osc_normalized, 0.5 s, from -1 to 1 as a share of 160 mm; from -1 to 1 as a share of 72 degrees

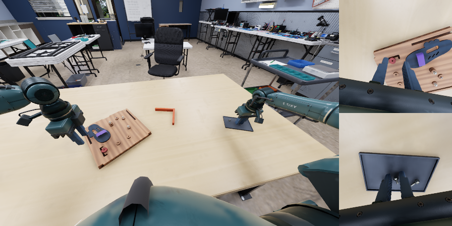R 472 -512 18, 16 -2 -99, 10 99 0, 18. L 442 261 132, 0 0 -100, 100 -1 0, 32. Base. Head -12 42. Camera 111 -18 497, 73 -16 -67, -21 -98 0

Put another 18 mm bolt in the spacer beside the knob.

[-0.007, 0.001, -0.010, 0.000, 0.000, 0.000, 0.99, 0.000, 0.000, 0.000, 0.000, 0.000, 0.000, 0.42, 0.000, 0.000, 0.000, 0.000, 0.000]
